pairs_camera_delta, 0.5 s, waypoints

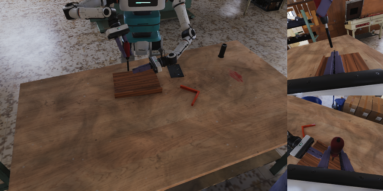R -94 -242 1197, 39 91 10, -82 40 -40, 29. L -60 -159 1313, -95 31 -6, -25 -63 73, 3. Base. Camera 1693, 0 -71 -70

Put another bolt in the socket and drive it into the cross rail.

R: position x=+0 y=+0 z=-1 rotation rx=-0.1 ry=+0.0 rz=-0.1 grip=-28 | L: position x=-30 y=+23 z=-2 rotation rx=+2.5 ry=-7.1 rz=+0.6 grip=+3 | base forward=+0 left=+0 turn_left=+0.0
